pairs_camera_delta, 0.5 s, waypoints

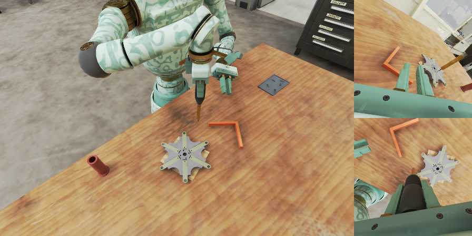R 79 -97 617, 9 61 79, -10 79 -61, 35. L 215 -116 795, 1 95 -32, -93 -11 -35, 15. Base. Camera 712, -7 -61 -79

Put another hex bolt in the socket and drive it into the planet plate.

R: position x=-67 y=+96 z=-31 rotation rx=-0.1 ry=+0.4 rz=-0.4 grip=-10 | L: position x=+109 y=-35 z=-5 rotation rx=+12.4 ry=-36.3 rz=+6.5 | base forward=+0 left=+0 turn_left=+0.0
